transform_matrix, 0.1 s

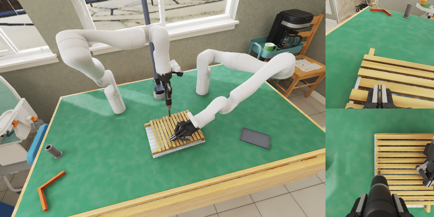R 280 14 255, 1 6 -100, 100 8 1, 36. L 456 -1 69, 7 -86 -50, -98 -16 15, 3. Camera 908 -95 795, -69 8 -72, 21 97 -10
right matrix: -0.076 0.997 0.007 0.280 0.996 0.075 0.055 0.014 0.055 0.011 -0.998 0.255; gripper: 0.036
left matrix: 0.210 -0.975 0.070 0.456 -0.477 -0.165 -0.863 -0.001 0.853 0.148 -0.500 0.069; gripper: 0.003

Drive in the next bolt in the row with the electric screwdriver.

right matrix: -0.075 0.997 0.007 0.280 0.996 0.074 0.059 0.013 0.058 0.012 -0.998 0.261; gripper: 0.027
left matrix: 0.213 -0.975 0.068 0.456 -0.481 -0.165 -0.861 -0.001 0.851 0.151 -0.504 0.066; gripper: 0.007
